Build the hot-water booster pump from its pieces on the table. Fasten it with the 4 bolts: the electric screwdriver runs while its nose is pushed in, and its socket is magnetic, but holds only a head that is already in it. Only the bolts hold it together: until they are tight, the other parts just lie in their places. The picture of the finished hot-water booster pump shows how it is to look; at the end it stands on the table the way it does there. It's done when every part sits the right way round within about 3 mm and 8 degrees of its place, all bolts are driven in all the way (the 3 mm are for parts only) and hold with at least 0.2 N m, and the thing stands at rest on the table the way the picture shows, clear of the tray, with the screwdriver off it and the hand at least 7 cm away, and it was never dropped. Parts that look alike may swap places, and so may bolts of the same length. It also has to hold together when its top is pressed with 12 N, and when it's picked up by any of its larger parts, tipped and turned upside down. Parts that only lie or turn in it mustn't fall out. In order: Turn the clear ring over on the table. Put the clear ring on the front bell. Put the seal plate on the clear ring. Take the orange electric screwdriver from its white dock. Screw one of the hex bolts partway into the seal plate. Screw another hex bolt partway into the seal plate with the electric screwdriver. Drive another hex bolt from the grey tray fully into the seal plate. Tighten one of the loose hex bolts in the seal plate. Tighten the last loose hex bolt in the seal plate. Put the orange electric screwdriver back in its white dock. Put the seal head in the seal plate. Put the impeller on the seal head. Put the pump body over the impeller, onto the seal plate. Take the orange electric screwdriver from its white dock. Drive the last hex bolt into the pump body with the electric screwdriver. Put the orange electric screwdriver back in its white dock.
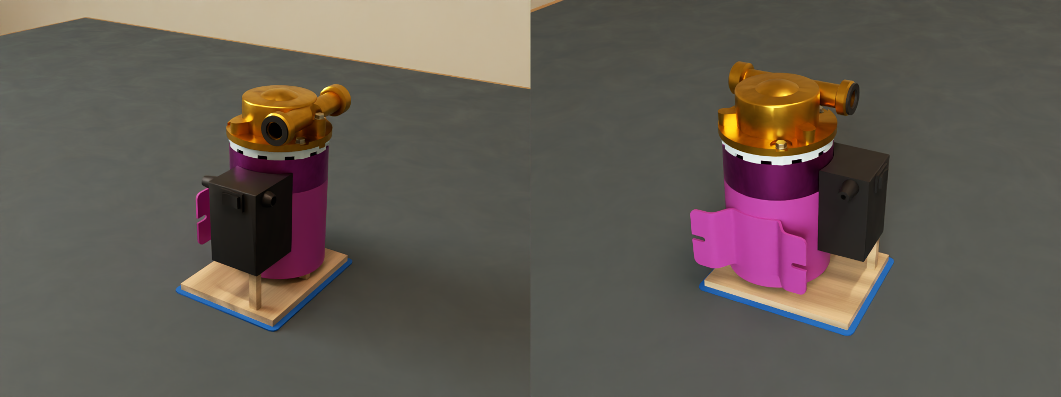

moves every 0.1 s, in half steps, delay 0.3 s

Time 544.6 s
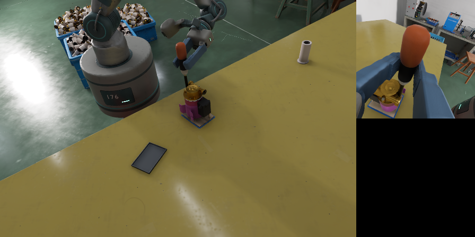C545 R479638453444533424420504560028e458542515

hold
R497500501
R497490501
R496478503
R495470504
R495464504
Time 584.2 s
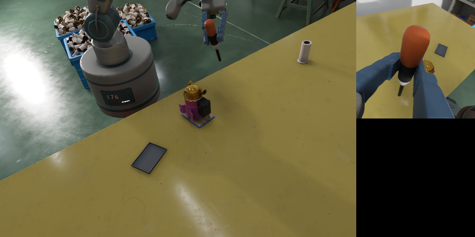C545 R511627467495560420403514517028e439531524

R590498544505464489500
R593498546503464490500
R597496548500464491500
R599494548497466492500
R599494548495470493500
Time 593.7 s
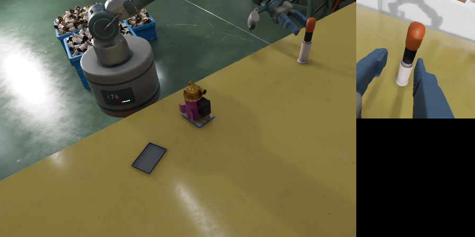C545 R605660525548534419414500449056e493593554

done
